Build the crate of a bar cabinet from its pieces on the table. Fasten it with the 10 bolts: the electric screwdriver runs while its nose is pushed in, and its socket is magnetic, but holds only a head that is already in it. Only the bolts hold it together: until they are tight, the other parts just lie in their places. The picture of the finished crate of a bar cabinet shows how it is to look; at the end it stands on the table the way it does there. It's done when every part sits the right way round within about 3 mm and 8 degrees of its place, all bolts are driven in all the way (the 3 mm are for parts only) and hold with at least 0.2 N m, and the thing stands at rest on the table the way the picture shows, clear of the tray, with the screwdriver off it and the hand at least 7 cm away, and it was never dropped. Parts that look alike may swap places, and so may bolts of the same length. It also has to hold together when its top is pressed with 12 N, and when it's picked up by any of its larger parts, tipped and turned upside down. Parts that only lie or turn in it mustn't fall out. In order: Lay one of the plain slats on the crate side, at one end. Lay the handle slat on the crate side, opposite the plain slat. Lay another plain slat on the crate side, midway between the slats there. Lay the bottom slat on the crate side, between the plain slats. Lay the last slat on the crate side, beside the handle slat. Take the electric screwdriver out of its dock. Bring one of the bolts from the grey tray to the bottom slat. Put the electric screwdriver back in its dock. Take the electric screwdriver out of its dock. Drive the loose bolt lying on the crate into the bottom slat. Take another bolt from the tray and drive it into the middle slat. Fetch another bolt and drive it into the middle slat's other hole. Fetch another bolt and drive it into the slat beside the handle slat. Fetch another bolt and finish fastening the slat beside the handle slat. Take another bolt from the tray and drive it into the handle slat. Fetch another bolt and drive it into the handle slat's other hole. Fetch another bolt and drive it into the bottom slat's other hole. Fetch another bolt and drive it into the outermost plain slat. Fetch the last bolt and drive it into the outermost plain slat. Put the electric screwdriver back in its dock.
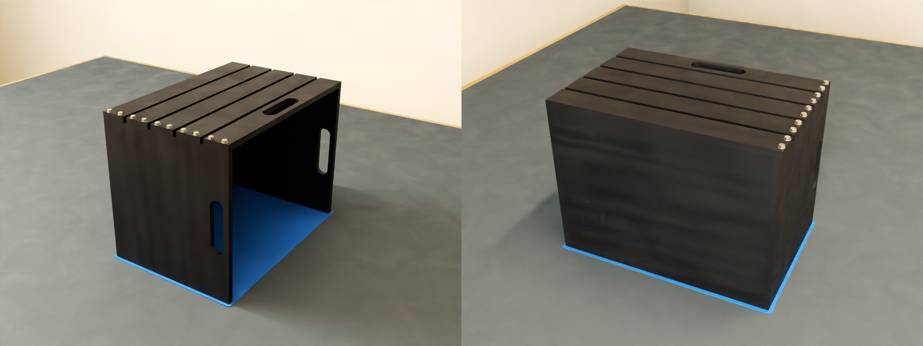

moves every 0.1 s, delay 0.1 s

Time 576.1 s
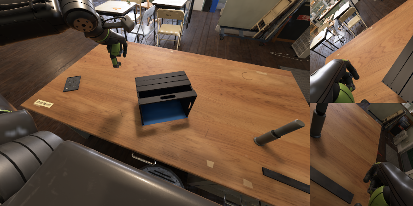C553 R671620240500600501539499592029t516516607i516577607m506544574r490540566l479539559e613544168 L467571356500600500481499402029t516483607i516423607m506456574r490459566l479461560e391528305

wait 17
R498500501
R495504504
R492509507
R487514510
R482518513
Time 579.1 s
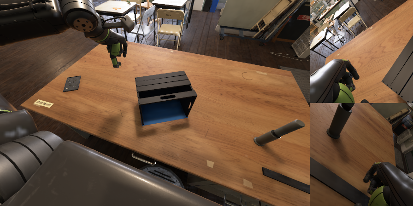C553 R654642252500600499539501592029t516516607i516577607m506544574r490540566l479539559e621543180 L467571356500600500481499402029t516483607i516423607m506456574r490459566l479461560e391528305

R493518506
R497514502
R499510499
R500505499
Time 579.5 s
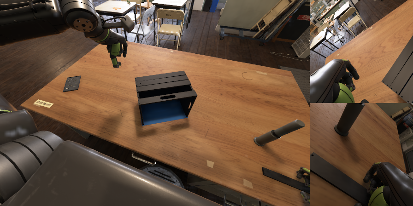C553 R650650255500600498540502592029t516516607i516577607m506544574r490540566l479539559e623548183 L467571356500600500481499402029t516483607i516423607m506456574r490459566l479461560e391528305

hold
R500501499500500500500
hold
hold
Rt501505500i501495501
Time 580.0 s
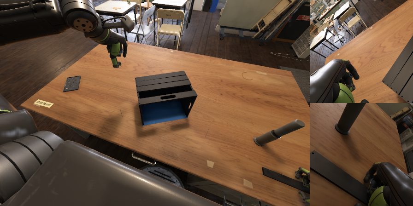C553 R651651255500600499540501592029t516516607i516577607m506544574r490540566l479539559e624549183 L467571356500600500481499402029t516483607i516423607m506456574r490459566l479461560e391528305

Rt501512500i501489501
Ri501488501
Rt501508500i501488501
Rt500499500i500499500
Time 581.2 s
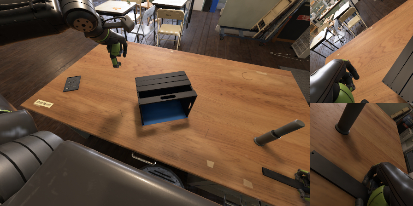C553 R651651255500600499540501592015t517525607i517567607m506544568r490540561l479540555e624549184 L467571356500600500481499402029t516483607i516423607m506456574r490459566l479461560e391528305

Rm500500497r500501497l500501498
Rm500500497l500501498
Rr500501498
Rm500501498l500501499
Rr500501499
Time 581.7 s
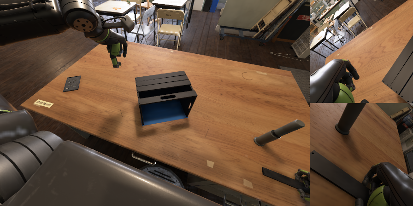C553 R651651255500600499540501592016t517525607i517567607m506544564r490541557l479541552e624549184 L467571356500600500481499402029t516483607i516423607m506456574r490459566l479461560e391528305

hold
Rr499501499
Rr499501499
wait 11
Rt501506498
R500498499t501505498i501492497 L503499501498500499500
R500493499 L507499501495500499500
R501484501 L513498502489500498500
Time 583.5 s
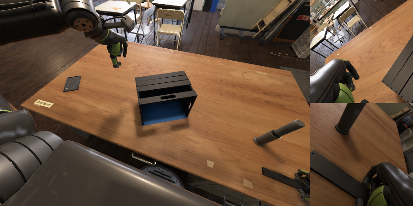C553 R651651255500600499540501592016t517525607i517567608m506545563r490543556l479542551e624549183 L468571356500600499481499402029t516483607i516423607m506456574r490459566l479461560e391528305

R500476501 L519498502484500497500
R497469503500499500500 L524498503480501496500
R491465505 L526498504479501496500
R485460509500498500500t499505498e489489484 L527497505478500496500
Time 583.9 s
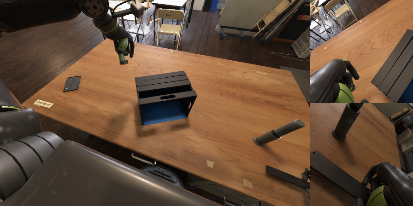C553 R650642255500600499540501592016t518525607i517567608m506545563r490543556l479542551e622543181 L476570356504597477481478404029t516483607i516423607m506456574r490459566l479461560e399522311

R480455513500498500500 L528497505478500496500
R476453515500497500500 L528498504478501495500
R473452516500497500500 L527500503478501495500
R473451516500497500500 L527499503479501495500
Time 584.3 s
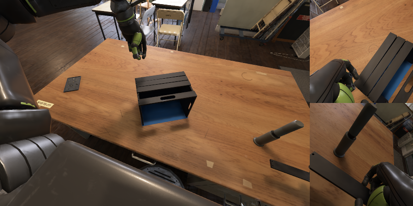C553 R642625260500600499537501593016t517525607i517567608m506545563r490543556l479542551e617540174 L488569357508584446478449417029t516483607i516423607m506456574r490459566l479461560e414520321

R474451515500497501500 L528498503479500495500
R474452515500496501500 L527499503479500496500e540510517
R473452516500496501500 L524500502480501496500
R472454516500497500500 L519500501484501497500
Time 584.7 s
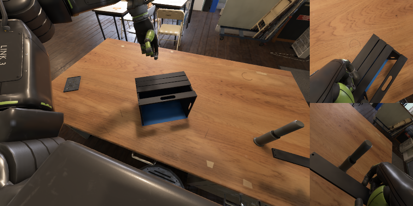C553 R632604267500600499532501595016t517525607i517567608m506545563r490543556l479542551e614537171 L501568357513562423473427437029t516483607i516423607m506456574r490459566l479461560e430524329

R471454517501497500500 L513499501488500498500
R471456518501496501500 L506500500494500499500
R472457517500496501500 L501500499498500499500
R469460518500496500500
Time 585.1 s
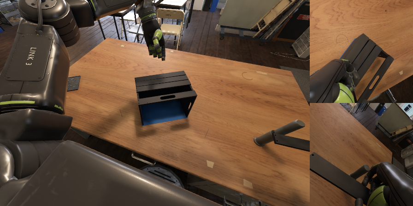C553 R620584274500600500527500596016t517525607i517567608m506545563r490543556l479542551e617540175 L507567357514546412470418452029t516483607i516423607m506456574r490459566l479461560e440528333

R466463519500496500500
R462469523500495500500
R458475527500495500500
R456480529500494500500e518523585
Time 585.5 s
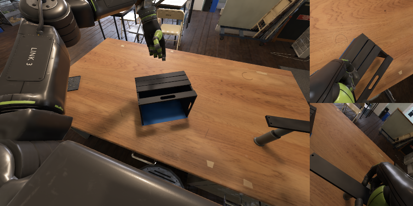C553 R606569283500600500521500598016t517525607i517566608m506545563r490543556l479542551e628548194 L508567357514546412470418452029t516483607i516423607m506456574r490459566l479461560e440528333

R454482530500494500500
R453483530500494500500
R452483530500494500500e491490573
R452483529500494500500e487478560
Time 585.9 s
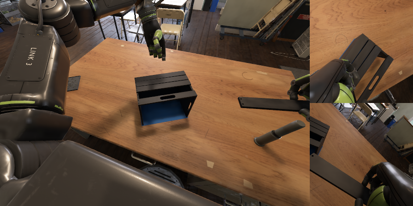C553 R587561296500600500513500599016t517525607i517566608m506545563r490543556l479542551e632554229 L507567357514546412470418452029t516483607i516423607m506456574r490459566l479461560e439528333

R453483529500494500500e483472551 Le502501499
R453484528501494500500e479474547
R454485526501495500500e476474542 Le503506499
R455488526501495501500 L499495498
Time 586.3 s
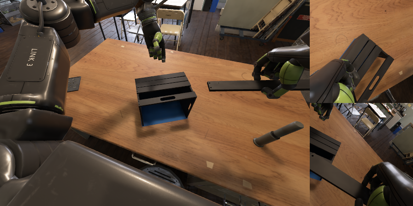C554 R567555308501600499504501600016t517525607i517566608m506545563r490543556l479542551e625544252 L507568357514546412470418452029t516483607i516423607m506456574r490459566l479461560e439528332

R457497526501494501500
R459512524500494501500
R460522523501495500500e477505529
R462529522501496500500
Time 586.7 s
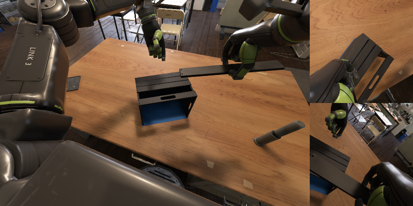C553 R549554320500600499496501600016t517525607i517566608m506545563r490543556l479542551e614539269 L507568357514546412470418452029t516483607i516423607m506456574r490459566l479461560e440528332

R463531522501495500500
R464532522501495501500
R466534522501496501500
R468538521501496501500
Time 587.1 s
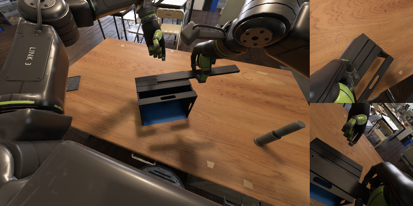C554 R535565329501600500490500599016t517525607i517566608m506545563r490543556l479542551e604543280 L507567357514546412470418452029t516483607i516423607m506456574r490459566l479461560e440527332

R470540519501496500500
R472540517501496500500
R475537516501497501500
R482532512501498501500e486517507
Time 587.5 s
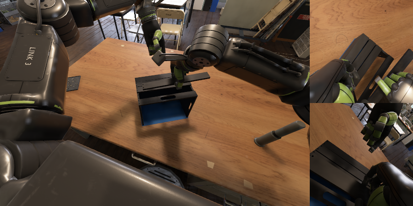C554 R519584339501600500483500599016t517525607i517566608m506545563r490543556l479542551e594553288 L507567357514546412470418452029t516483607i516423607m506456574r490459566l479461560e440527332

R490527506
R496520501501499501500
R500513499
R501506498
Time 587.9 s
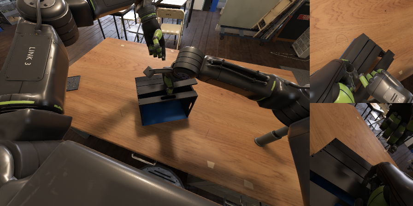C554 R514596343500600501481499598015t517525607i517566608m506545563r490543556l479542551e589558290 L507567357514546412470418452029t516483607i516423607m506456574r490459566l479461560e440527332

hold
hold
hold
hold
hold
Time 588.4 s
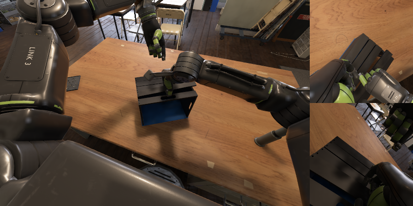C554 R513598343500600501480499598015t517525607i517566608m506545563r490543556l479542551e590560289 L507567357514546412470418452029t516483607i516423607m506456574r490459566l479461560e440527332

hold
R501499499
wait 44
R501501498499500502500
R501502498498500503500
R500502498498500504500
R500501499498500505500
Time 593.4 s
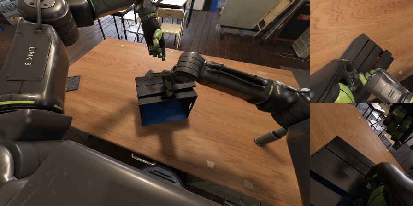C554 R514599343498600499480500598015t517525607i517566608m506545563r490543556l479542551e590561289 L507567357514546412470418452029t516483607i516423607m506456574r490459566l479461560e440527332

R501502499498500506500
R501502498499500505500
R501503498499499505500
R500502499499499504500
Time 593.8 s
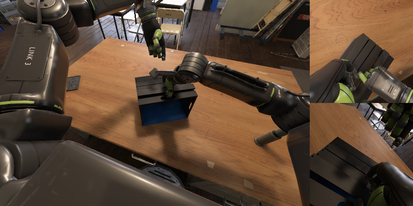C554 R513600342490599497480501598015t517525607i517566608m506545563r490543556l479542551e592564287 L507567357514546412470418452029t516483607i516423607m506456574r490459566l479461560e440527332

R501502499499500503500
hold
Rt499504498
hold
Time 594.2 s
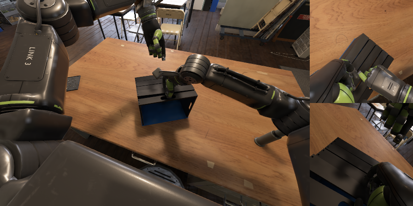C554 R513601342486599495480502598015t517525607i517566608m506545563r490543556l479542551e593566287 L507567357514546412470418452029t516483607i516423607m506456574r490459566l479461560e440527332

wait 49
R500500499500500501500
hold
R501499498500500501500
R501500499500500501500t499503499i501495498
R501500499500500502500t500501500i500498500
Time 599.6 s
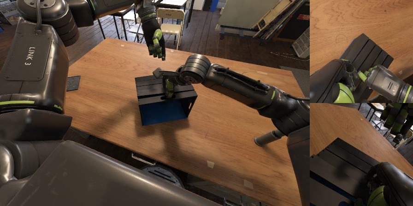C554 R513601342485599495480502598015t517525607i517566608m506545563r490543556l479542551e593566286 L507567357514546412470418452029t516483607i516423607m506456574r490459566l479461560e440527332

R500499498t500499500i500501500
R500496498t500496500i500503500
R500491499t500499500i500500499
R500481499t499495500i499507500m500499503r500499502l500499502
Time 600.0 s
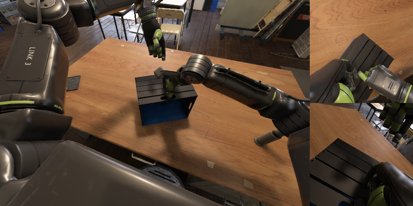C554 R513601342483598495480502598017t517524607i517568608m506545563r490543556l479542551e594566286 L507567357514546412470418452029t516483607i516423607m506456574r490459566l479461560e440527332

R500474498t499494500i499509500m500500506r500498504l500499504
R500474498m500499507r500499505l500499505e500483503
R501480498m500500506r500499506l500499505
R501489499m500500505r500499505l500499504
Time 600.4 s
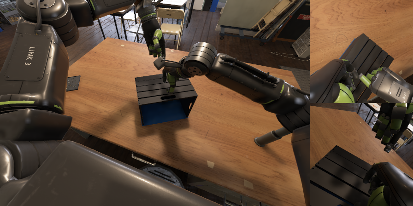C554 R513591342483598495480502598028t516517607i516576608m506544569r490541560l479540555e594561287 L507567357514546412470418452029t516483607i516423607m506456574r490459566l479461560e440527332

Rr501499504
Rm500500502
hold
Rr500500501
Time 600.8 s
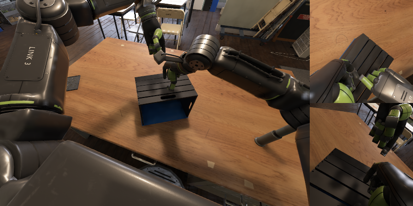C554 R513589342483598495480502598029t516516607i516577608m506544574r490540565l479539559e593558287 L507566357514546412470418452029t516483607i516423607m506456574r490459566l479461560e440527332

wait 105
Rt501500500i500501500
Rt512505503i500512505m500500508r500500502l500500501
Rt536524503i504535507m498512534r500499518l500499508
Rt549544494i509553496m498557551r496528549l496508531
Rt540558480i516552482m499607518r490579545l483545543
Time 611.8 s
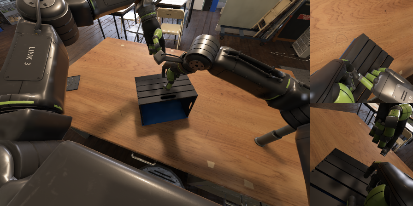C554 R513589342483598495480502598031t541529612i518602615m505548598r490538578l479538565e593558287 L507566357514546412470418452029t516483607i516423607m506456574r490459566l479461560e440527332

Rt518548477i511533479m502595491r488605505l470578518
Rt501530483i509513487r491579477l476573490
Rt497512493i504504495m501516483r497530480l490538481
Rt498506496m500506492r499508491l499512488
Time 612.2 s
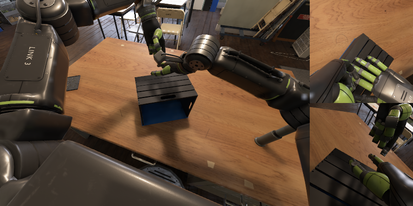C554 R513589342483598495480502598049t571584588i533645594m506652604r477644598l451617590e593558287 L507566357514546412470418452029t516483607i516423607m506456574r490459566l479461560e440527332

Rt498502499l500505495
hold
hold
hold
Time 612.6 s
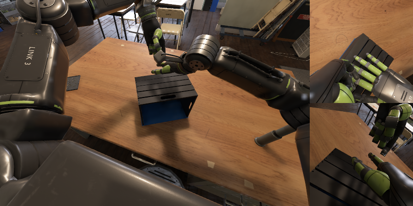C554 R513589342483598495480502598048t568587587i534646593m506654602r477648594l451623583e593558287 L507566357514546412470418452029t516483607i516423607m506456574r490459566l479461560e440527332

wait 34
R501498499 L500499498
R504492503501502503500 L496499498503500501500
R508485509501504506500 L491499498507499501500
R512475517501508511500 L484498497513499502500
R516466524502511515500 L477498496518499504500e468483487
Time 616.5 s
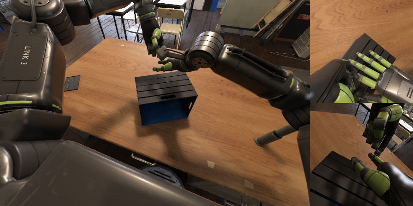C554 R514586344479598496482500598047t568587587i534645594m506654602r477648594l451623584e595558287 L506567357514550415471420448029t516483607i516423607m506456574r490459566l479461560e437526331

R519459528503513517500 L474499495521499504500
R522459529503514517500 L472499496522499504500
R525460528503513518500 L471500496522499505500
R529460526503513518500 L472499496522500505500
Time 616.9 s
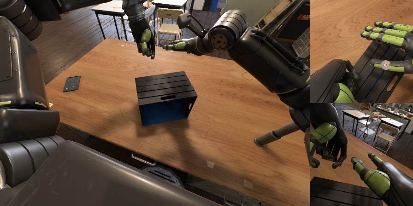C554 R521571357457590505501495600048t568587587i534646593m506654602r477648594l451623584e598558285 L494569357512573433475437426029t516483607i516423607m506456574r490459566l479461560e421521324

R534462524503514517500 L472499495522500504500
R536464521504513516500 L472499494522499504500e468499477
R538470519505513516500 L472500494522499505500
R542477517505513516500 L473500495522499505500
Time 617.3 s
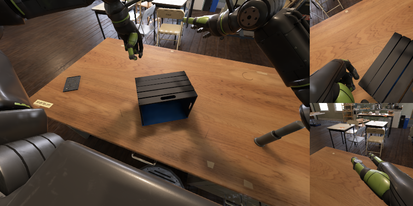C554 R534554368438576519522494597048t568587587i534646593m506654602r477648594l451623584e601557283 L482569356507592461479463409029t516483607i516423607m506456574r490459566l479461560e406520315

R548487514505513516500 L474500496521499504500
R553495512506514516500e519516481 L476500496519499504500
R555502508507513515500 L482500497515500503500
R556505503507512514500 L488500497510500502500
